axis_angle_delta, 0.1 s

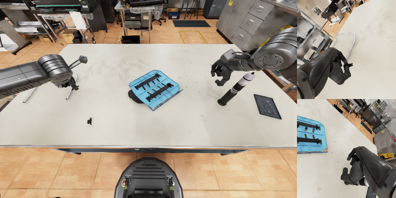R 500 -298 933, 0 0 -100, 100 0 0, 16, tips 17 26 106, 17 69 108, 6 43 74, -10 40 66, -21 39 60. L 517 409 853, 4 6 -100, -58 -81 -7, 0, tips 17 -35 106, 19 -54 108, 7 -44 66, -10 -41 59, -22 -41 53. Base. Camera 156 1 1252, 59 1 -81, 1 -100 0

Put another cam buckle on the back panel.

right position: 0.0 0.0 0.0; rotation: 0.03 -0.93 -0.35 0.1; gripper: 1.6; thumb: 0.0 0.0 0.0; middle: 0.0 0.0 0.0; ring: 0.0 0.0 -0.1; little: 0.0 0.0 0.0
left position: 2.6 -5.4 0.8; rotation: -0.02 -0.03 -1.00 17.6; thumb: 0.0 -0.3 -0.1; index: 0.1 0.2 -0.2; middle: 0.0 0.0 0.0; ring: 0.0 0.0 0.0; little: 0.0 0.0 0.0
base: 0.0 0.0 0.0
